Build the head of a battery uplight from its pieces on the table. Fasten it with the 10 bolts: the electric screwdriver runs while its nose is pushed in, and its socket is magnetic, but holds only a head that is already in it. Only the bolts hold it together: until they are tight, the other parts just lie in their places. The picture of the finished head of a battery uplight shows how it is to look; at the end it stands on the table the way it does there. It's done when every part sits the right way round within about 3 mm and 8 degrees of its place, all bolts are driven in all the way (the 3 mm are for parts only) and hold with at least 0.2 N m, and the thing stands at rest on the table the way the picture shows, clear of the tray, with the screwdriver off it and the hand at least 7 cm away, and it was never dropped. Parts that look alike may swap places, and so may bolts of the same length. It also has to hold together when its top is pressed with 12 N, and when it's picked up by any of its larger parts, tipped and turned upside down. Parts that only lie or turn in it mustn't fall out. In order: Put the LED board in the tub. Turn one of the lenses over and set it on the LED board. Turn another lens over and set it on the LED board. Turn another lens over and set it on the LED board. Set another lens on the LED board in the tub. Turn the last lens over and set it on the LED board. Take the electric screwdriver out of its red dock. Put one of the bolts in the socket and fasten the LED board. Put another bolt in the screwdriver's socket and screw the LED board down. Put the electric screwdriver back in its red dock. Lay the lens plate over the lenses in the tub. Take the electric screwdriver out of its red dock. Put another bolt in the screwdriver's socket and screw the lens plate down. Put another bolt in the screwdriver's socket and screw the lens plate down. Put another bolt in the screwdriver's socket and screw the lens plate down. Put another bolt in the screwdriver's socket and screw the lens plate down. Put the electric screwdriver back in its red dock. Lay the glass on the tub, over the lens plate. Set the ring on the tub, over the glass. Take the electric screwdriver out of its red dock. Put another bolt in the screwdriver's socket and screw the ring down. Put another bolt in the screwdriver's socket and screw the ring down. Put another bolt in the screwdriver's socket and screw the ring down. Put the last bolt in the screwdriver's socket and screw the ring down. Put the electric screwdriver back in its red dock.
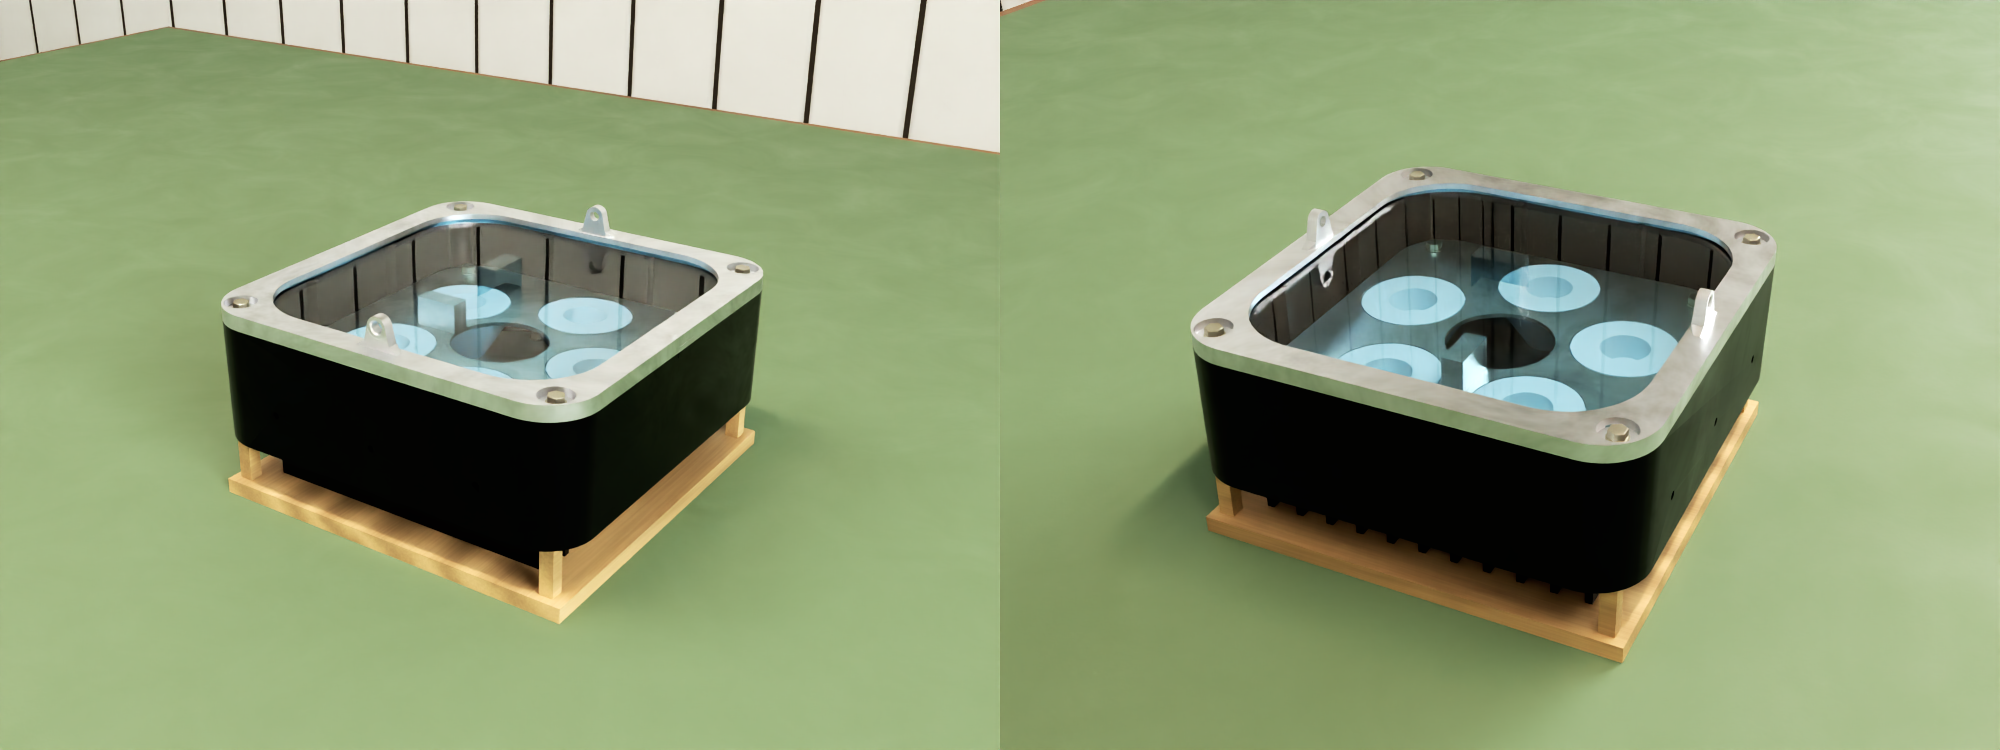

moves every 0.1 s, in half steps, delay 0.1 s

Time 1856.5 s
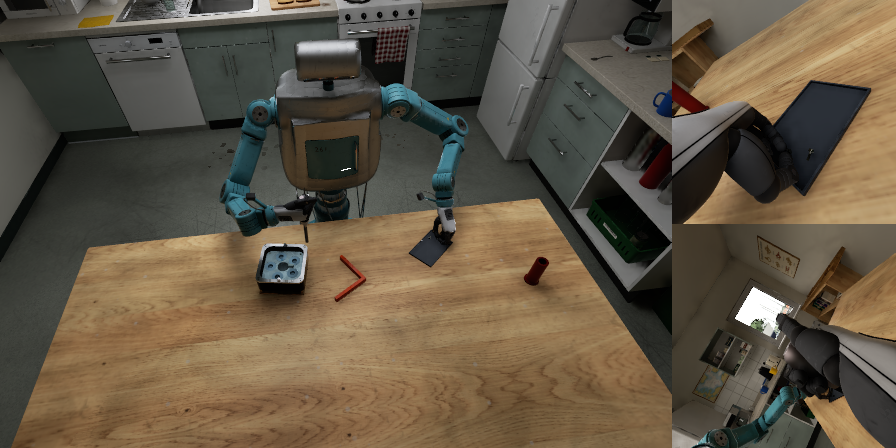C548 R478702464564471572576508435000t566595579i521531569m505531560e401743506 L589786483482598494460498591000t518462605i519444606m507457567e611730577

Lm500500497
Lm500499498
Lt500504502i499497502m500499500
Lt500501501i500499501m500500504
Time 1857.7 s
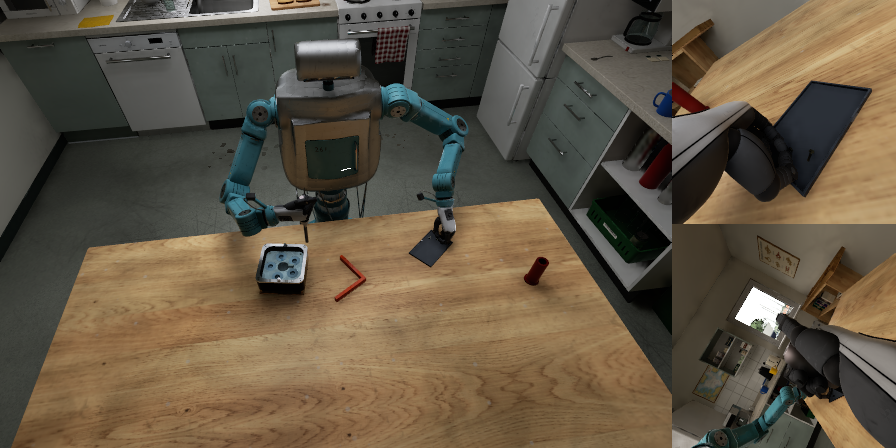C548 R478702464564471572576508435000t566595579i521531569m505531560e401743506 L589786482482598494460498591000t518460605i519446606m507455564e611730577

hold
Lm500501501
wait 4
Le484522506
hold
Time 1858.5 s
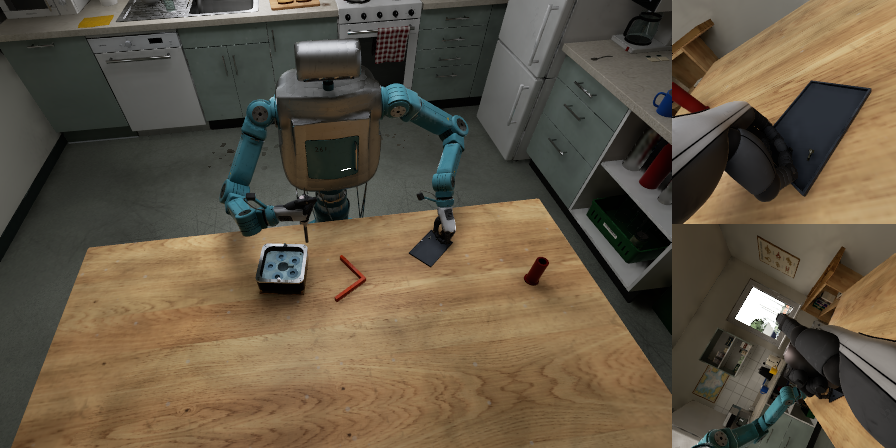C548 R478702464564471572576508435000t566595579i521531569m505531560e401743506 L589786483482598494460498591000t518460605i519446606m507456565e611730577

hold
L500500502
L500498502
L500496500
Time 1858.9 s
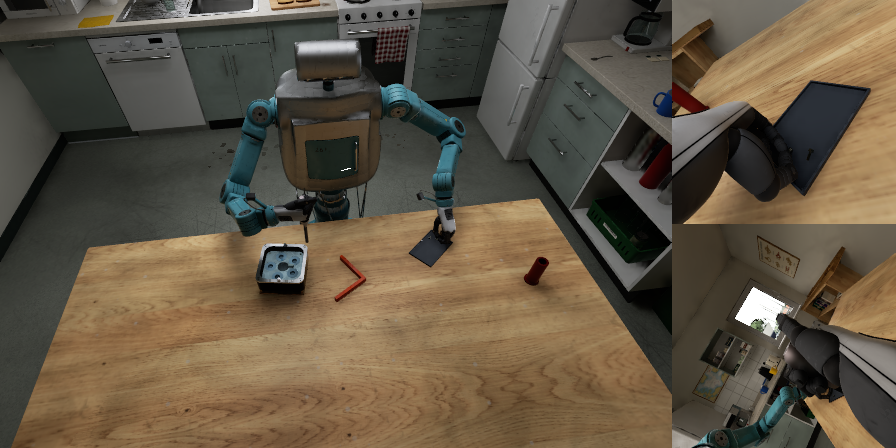C548 R478702464564471572576508435000t566595579i521531569m505531560e401743506 L589786483481598494460498591000t518460605i519446607m507456565e609732578

L502494500t500497499i500502499
Lm500499499
L500498500
Li500503499m500499498
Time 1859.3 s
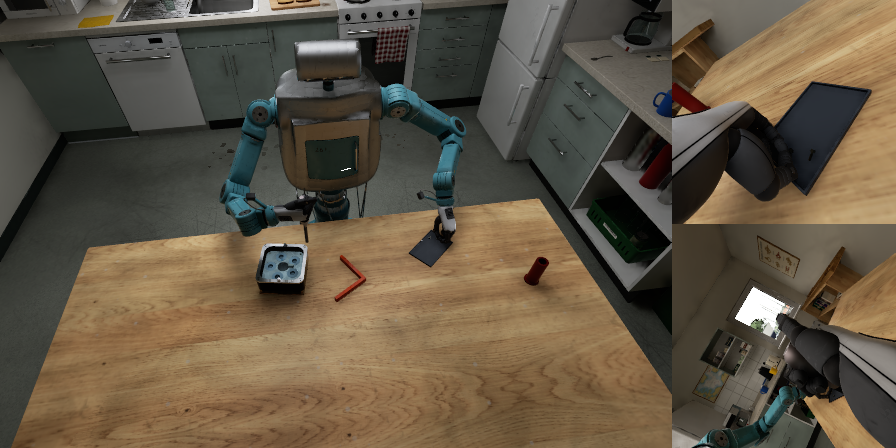C548 R478702464564471572576508435000t566595579i521531569m505531560e401743506 L589785483482598494459498591000t518459605i519446607m507455564e609732579

hold
hold
Li501503498
hold
Lt501492497i501507496m500501501
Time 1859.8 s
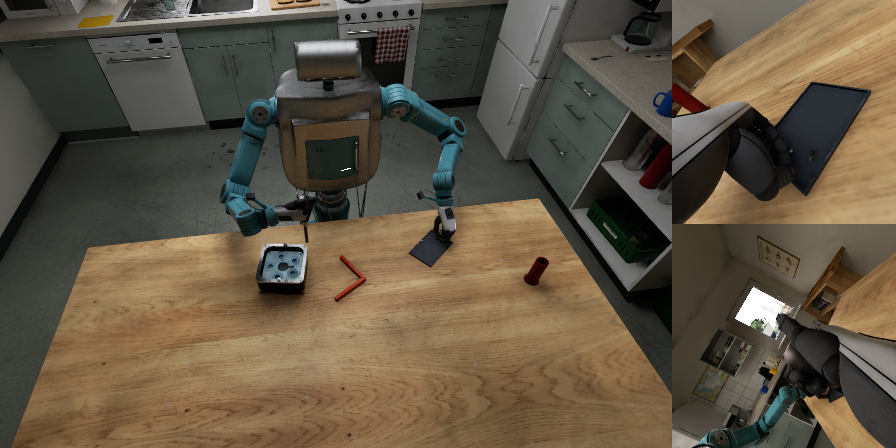C548 R478702464564471572576508435000t566595579i521531569m505531560e401743506 L589785483482598494460498591000t518460605i519447607m507455563e609732578

Lt501492496i501508495m500501502
Lt501491496m500501503
L500498500t501491495i502509494
L500492500i502510494
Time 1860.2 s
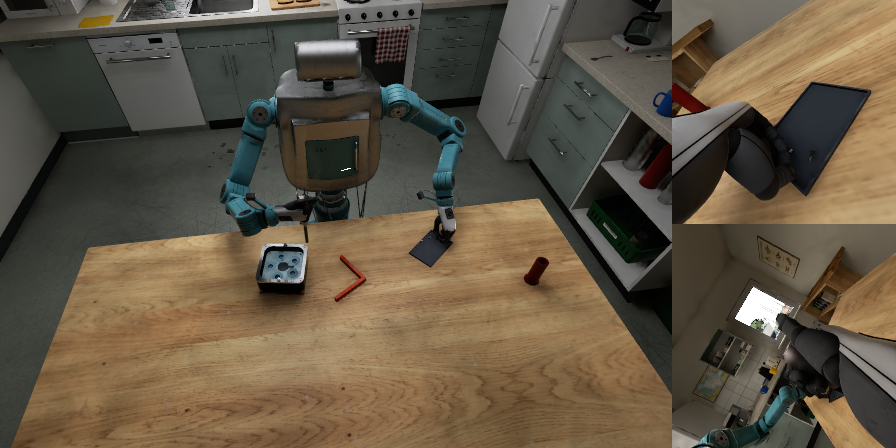C548 R478702464564471572576508435000t566595579i521531569m505531560e401743506 L589785483482598494460498591000t518459606i519446607m507456565e609732578

L500482500t501490494i502510493
L500474500i502511493
L500468500t501489493
L500470500t502488493i502512492m500500499
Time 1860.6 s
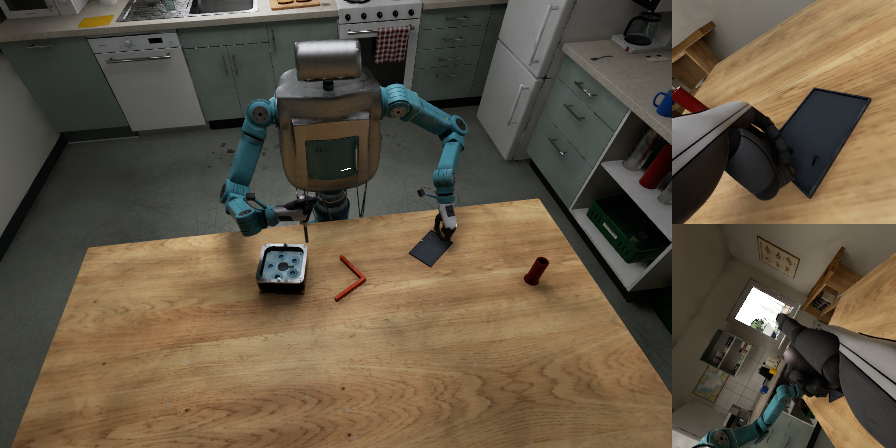C548 R478702464564471572576508435000t566595579i521531569m505531560e401743506 L589781483481598494459498591000t517459606i519447607m507456566e610730578

L500478500
L500488500t503487492i503513491
hold
L500498500
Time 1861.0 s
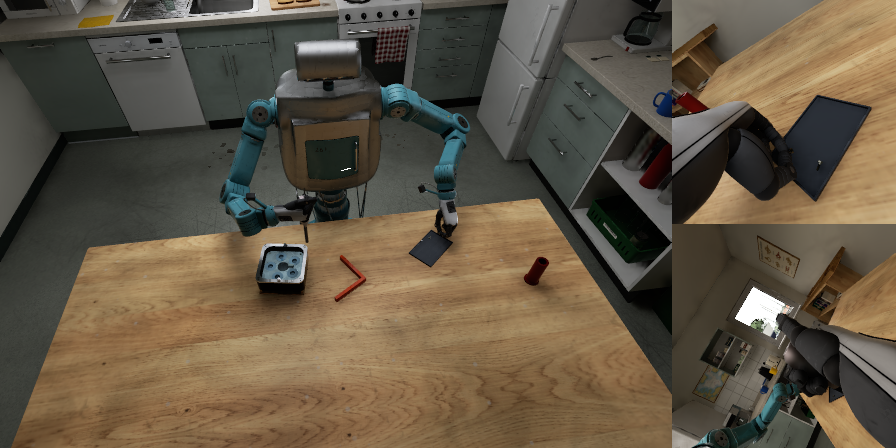C548 R478702464564471572576508435000t566595579i521531569m505531560e401743506 L589777483482598494460498591000t517459606i519447607m507456565e612728578

Lt503486491i503514490m500499499
hold
Lt503485490i503515489
Lm500500499
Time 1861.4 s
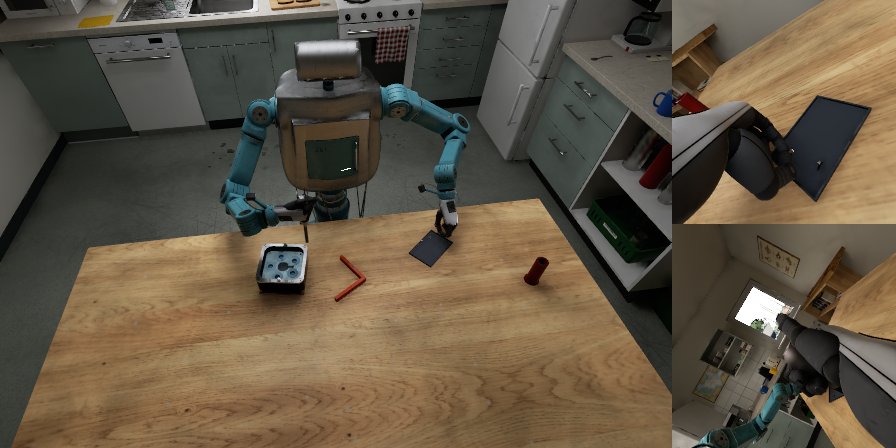C548 R478702464564471572576508435000t566595579i521531569m505531560e401743506 L589777483482598494460498591000t518459606i519447607m507455564e612728578

hold
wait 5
L498498500
L494494499501502502500
L484488498502504507500
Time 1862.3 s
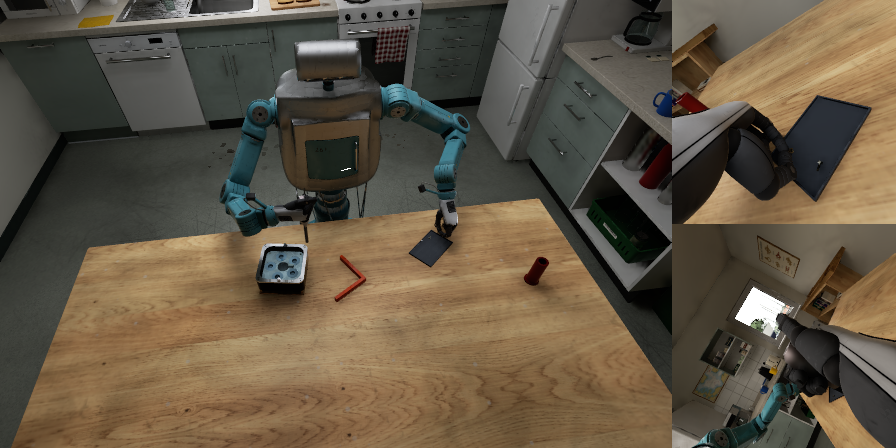C548 R478702464564471572576508435000t566595579i521531569m505531560e401743506 L589777483482598494460498591000t518459606i519447607m507455563e612728578

L474480497503506511500
L466472497504508516500
L458466493505508520500
L454462492507510522500
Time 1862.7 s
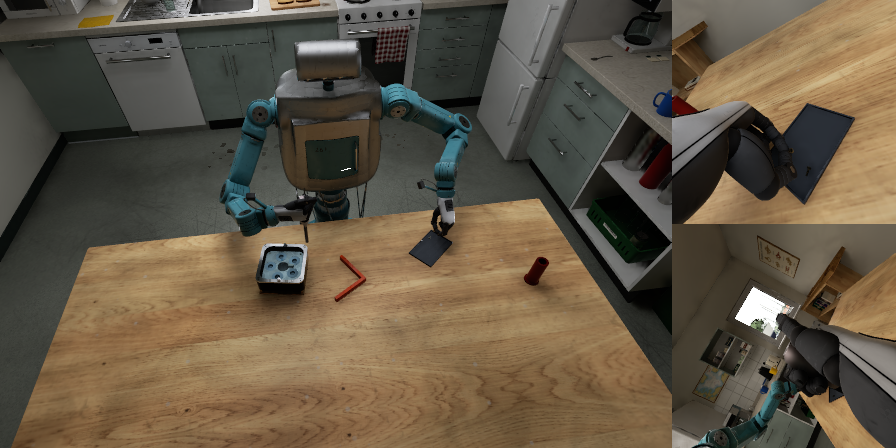C548 R478702464564471572576508435000t566595579i521531569m505531560e401743506 L583772482474596497464493593000t518459606i519447607m507455563e613726575

L456462493507510522500
L456466495507510522500i503515488
L456468495507510522500
L454468492505512522500
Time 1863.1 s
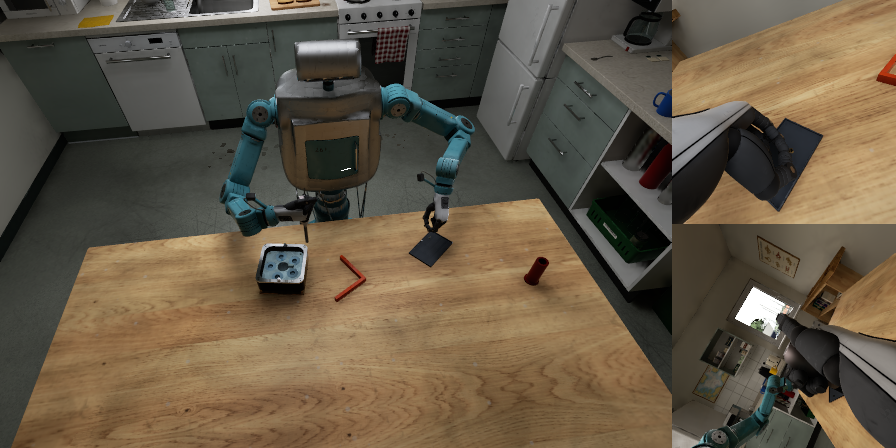C548 R478702464564471572576508436000t566595579i521531569m505531560e401743506 L573764481459591504472483595000t518459606i519447607m507455563e614726570

L454468492505512522500
L453468492504512524500
L452470494504512524500
L452472494504512524500
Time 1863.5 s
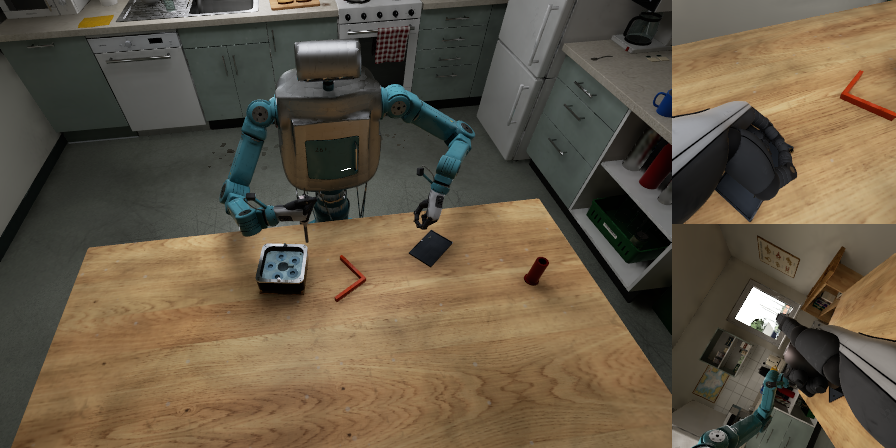C548 R478702464564471572576508436000t566595579i521531569m505531560e401743506 L562757480445582512485475596000t518459606i519447607m507455563e613728563

L450472493502514525500
L450474493502514525500
L449476491502512525500
L449476489501512527500
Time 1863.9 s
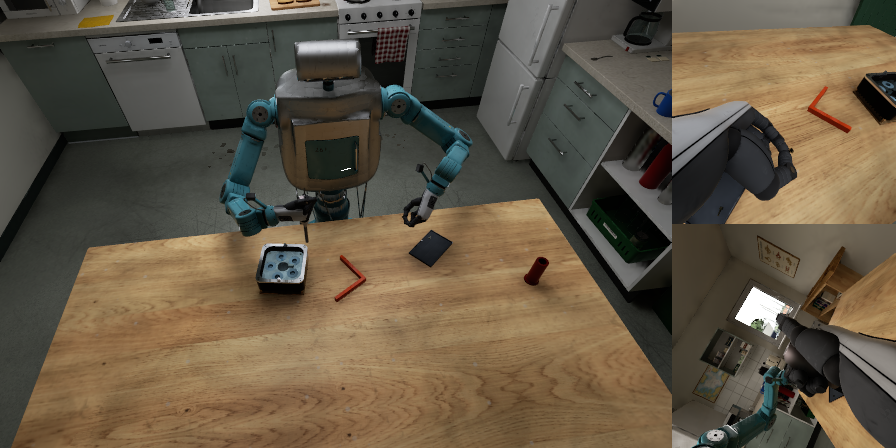C548 R478702464564471572576508436000t566595579i521531569m505531560e401743506 L550750479432571520499472596000t518459606i519447607m507455563e610732557

L449480489500514531500
R508496502 L452484488500514533500
R517492504 L452486486500514533500
R537484509500496500500 L455490484497514534500
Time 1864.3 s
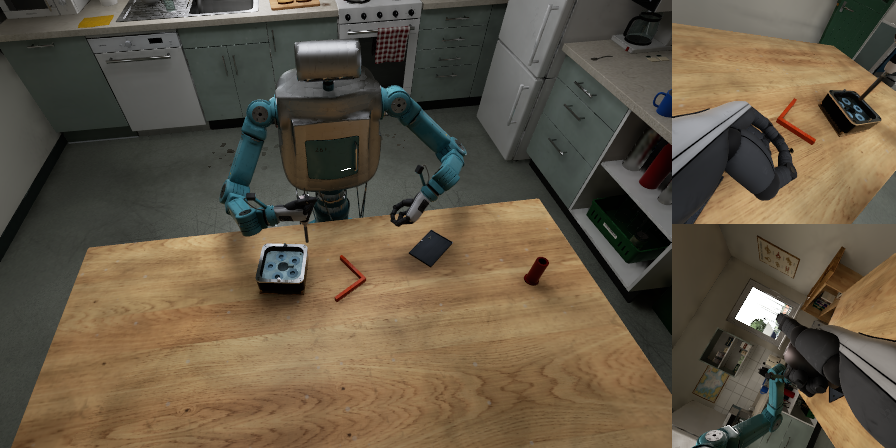C548 R479701464564471572576508435000t566595579i521531569m505531559e401743506 L539745477421554528515472595000t518459606i519447607m507455563e604738551

R560474515500494500500 L455494484496512538500
R578468518500492502500 L459500483498512541500
R588464520500492502500 L462506480498512541500
R590464521500492500500 L469510477499510543500
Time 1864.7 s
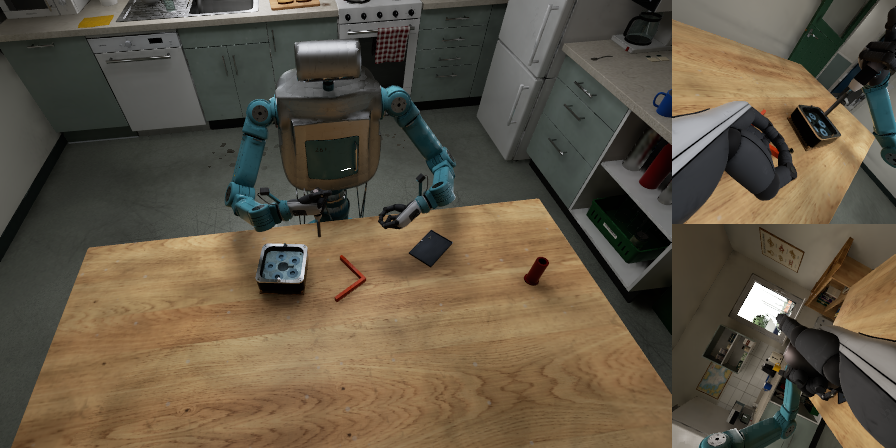C548 R490697467560471574579508439000t566595579i521531569m505531559e408742501 L529743474412531537532480593000t518459606i519447607m507455563e594746547

R589464523498492500500 L475516477499508545500
R589464523498494500500 L481520477499506543500
R589462525500494502500e555472469 L487524478502506542500
R587464524500492502500e546460466 L491524479501504535500
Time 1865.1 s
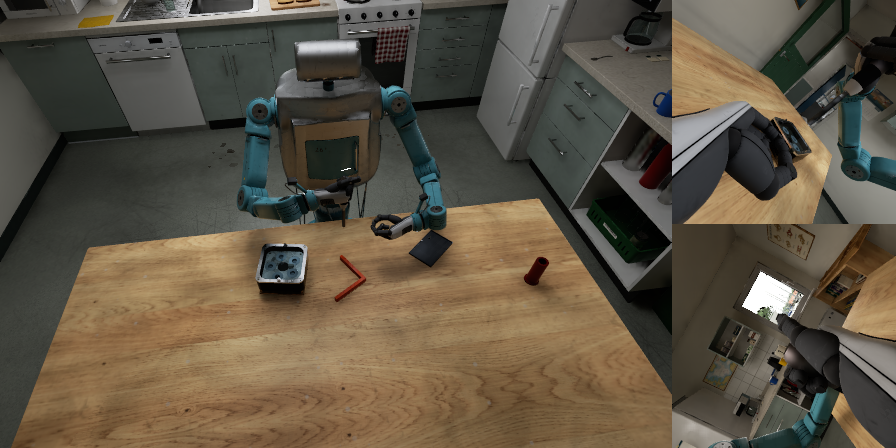C548 R510689472555471578583507444000t566595579i521531569m505531559e421739494 L523745469410501543543493590000t518459606i519447607m507455563e581753542

R583466521500492500500 L494520482501504529500
R568474517500496500500 L497514489501504519500t504485491
R546482512500498502500 L497510495501502511500
R523490506 L499504498
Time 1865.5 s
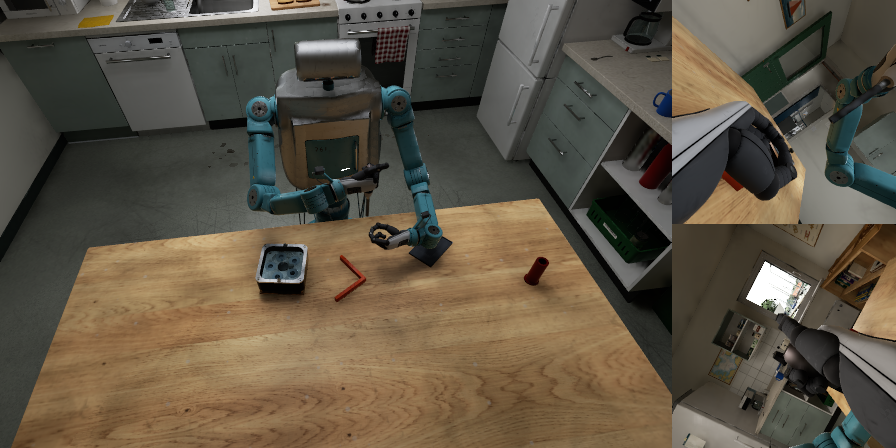C548 R527682477550471581586507449000t566595579i521531569m505531559e433732489 L522748466413481546546502589000t518459606i519447607m507455563e572754536

hold
L500500500500500500500
hold
hold
hold
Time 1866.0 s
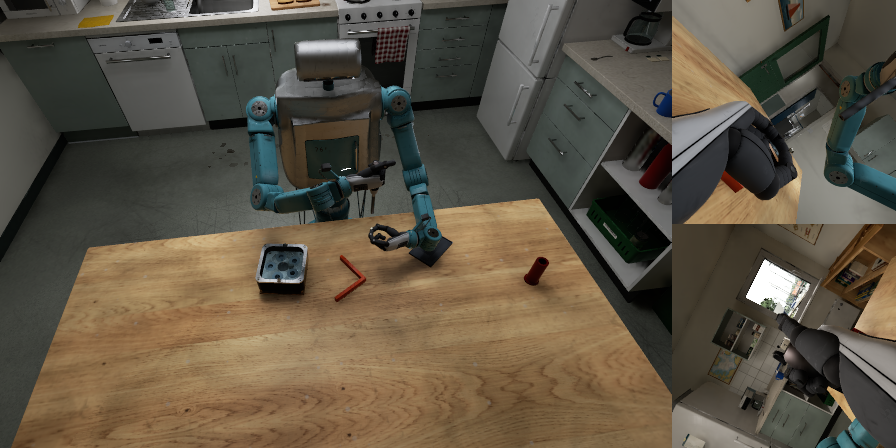C548 R530681477550471581586508449000t566595579i521531569m505531559e435731488 L521749466414479546546503589000t518459606i519447607m507455563e571754536

hold
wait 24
R500502502500496500500
R498510501500488500500
R494524500500476500500
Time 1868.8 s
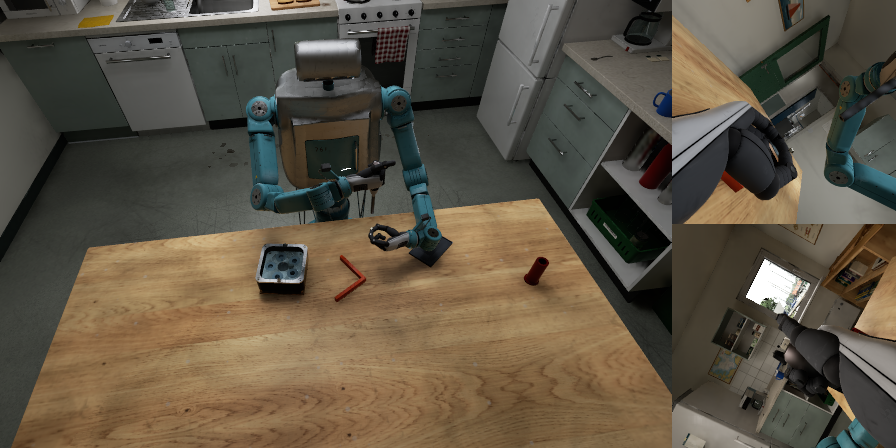C548 R530681477549471582587508451000t566595579i521531569m505531559e435731488 L521749466414479546546503589000t518459606i519447607m507455563e571754536

R487536501500464500500
R487542503499460498500
R489540503499466498500
R493536504500476500500e518488494
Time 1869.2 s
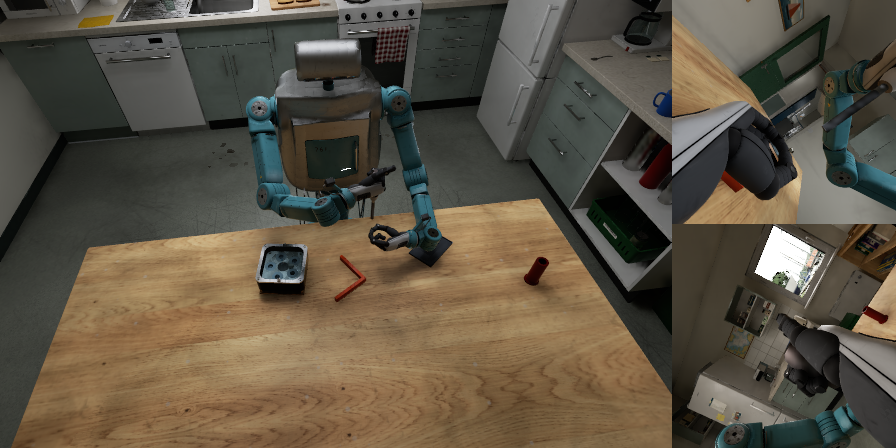C548 R527688478529470591596507472000t566595579i521531569m505531559e442729488 L521749465414479546546503589000t518459606i519447607m507455563e571754536

R495532503
R498524500e495498497
R500514500 L500500500
R500506500e495494495
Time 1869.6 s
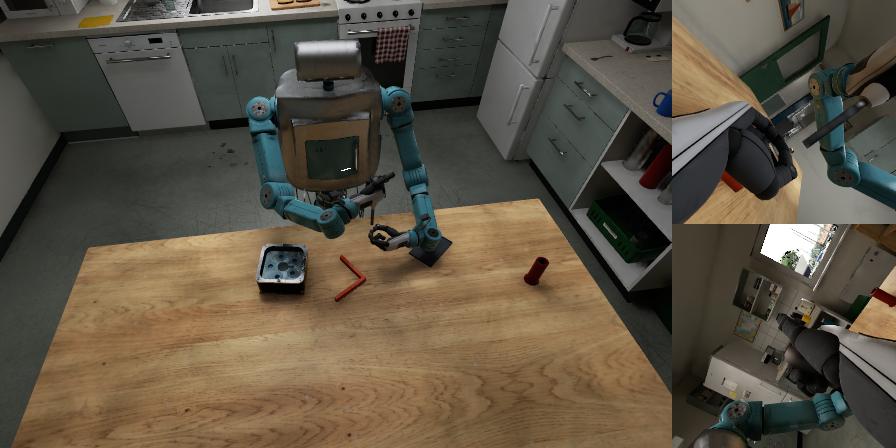C548 R525695478519470593598507482000t566595579i521531569m505531559e443729487 L521749465414479546546503589000t518459606i519447607m507455563e571754536

hold
R500500500498500500500
hold
Li504516487
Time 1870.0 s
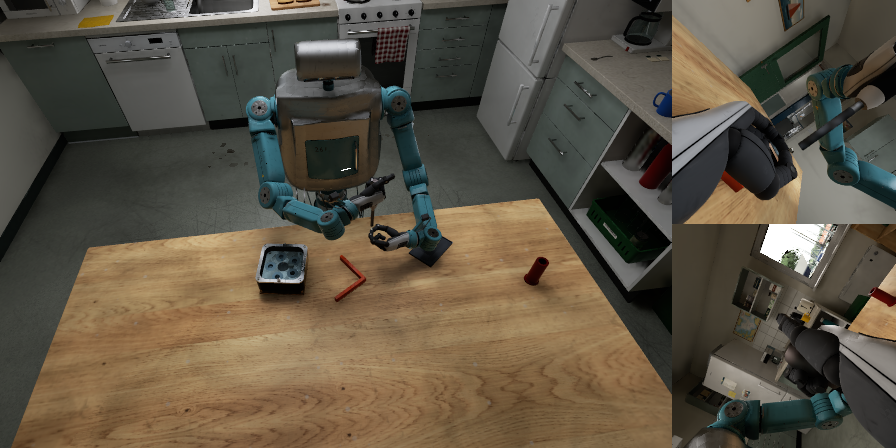C548 R525696478519470593598507482000t566595579i521531568m505531559e443728487 L521749465414479546546503589000t518459606i519447607m507455563e571754536

hold
hold
hold
hold
hold
